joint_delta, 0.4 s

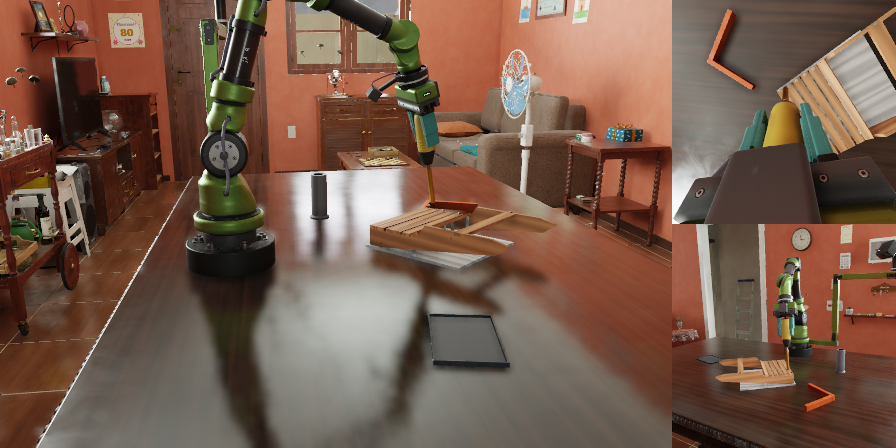R joints -1 10 17 104 -12 55 -13, 423 140 214, 29 17 -94, 26 -96 -9, 37. Camera 73 -1130 382, 11 96 -27, 99 -12 -2

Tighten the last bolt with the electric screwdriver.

R413635493283316748524490
